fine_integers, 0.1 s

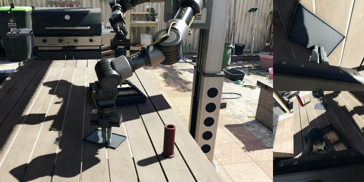R 395 36 217, 0 77 -64, 100 -1 0, 36. L 454 563 15, 0 0 -100, -98 19 0, 6. Base. Camera 407 1458 543, -7 -94 -34, -100 7 2
39523,3643,21742,-17061,-16972,-7987,3609,45399,56254,1501,20048,-24178,-24,623,0,0,0

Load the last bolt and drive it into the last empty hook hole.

39505,3641,21827,-17081,-16993,-7986,2648,45308,56253,1378,20051,-24182,0,679,-3,8,1
